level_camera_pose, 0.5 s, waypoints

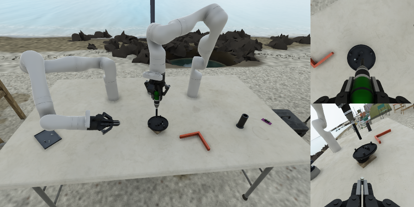R -213 626 602, 89 32 32, 17 42 -89, 3. L 19 466 650, 1 100 0, -93 1 36, 30. Camera 741, 1 62 78, 100 -2 0
R447656400589532532517542411003 L505617412501600500407501536030

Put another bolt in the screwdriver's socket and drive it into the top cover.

R467655402593515534534502406002 L483608408501600500401501510000
